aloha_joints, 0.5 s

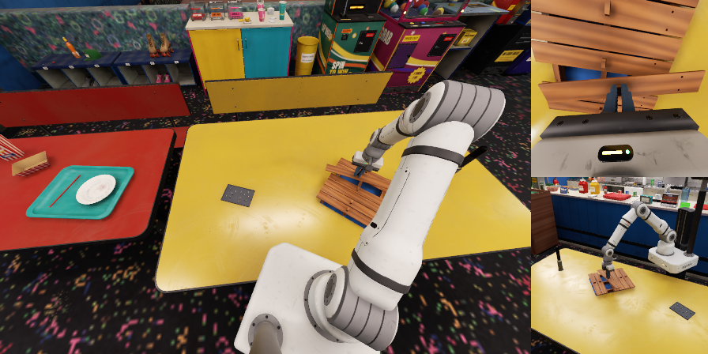R joints 4 45 97 -1 37 -4, 623 -42 95, 0 0 -100, 0 100 0, 7. Torso joints 525. Base. Head 22 55. Camera -9 177 785, 53 22 -82, 38 -92 0
[0.071, 0.789, 1.702, -0.011, 0.653, -0.063, 0.06, 0.525, 0.000, 0.000, 0.000, 0.391, 0.959]

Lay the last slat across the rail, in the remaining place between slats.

[0.139, 0.861, 1.669, -0.014, 0.606, 0.109, 0.00, 0.525, 0.000, 0.000, 0.000, 0.390, 0.958]
